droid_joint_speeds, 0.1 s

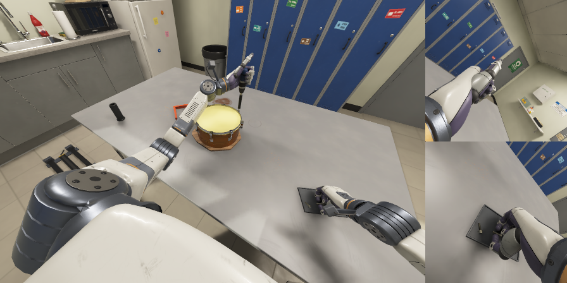R joints 48 60 -71 119 40 -55 42, 493 -200 -1, 0 0 -100, 92 40 0, 2, tips 17 34 106, 18 60 108, 6 43 74, -10 40 66, -21 39 60. L joints 42 27 -11 78 102 -34 26, 731 204 318, 26 -96 12, -95 -28 -17, 0, tips 66 -94 80, 22 -38 71, 5 -37 69, -11 -34 67, -27 -38 70. Torso joints 613. Base. Head 32 48. Camera 117 43 564, 57 36 -74, 54 -84 0

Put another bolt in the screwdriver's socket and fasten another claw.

[0.00, 0.00, 0.00, 0.00, 0.00, 0.00, 0.00, 1.00, 0.000, 0.032, -0.012, 0.002, -0.022, -0.012, 0.000, 0.000, -0.010, 0.000, -0.010, -0.010, 0.000, 0.000, -0.010, 0.00, 0.00, 0.00, 0.00, 0.00, 0.00, 0.00, 1.00, 0.000, 0.000, 0.000, 0.000, 0.000, 0.000, 0.000, 0.000, 0.000, 0.000, 0.000, 0.000, 0.000, 0.000, 0.000, 0.000, 0.000, 0.000, 0.00, 0.00, 0.00]
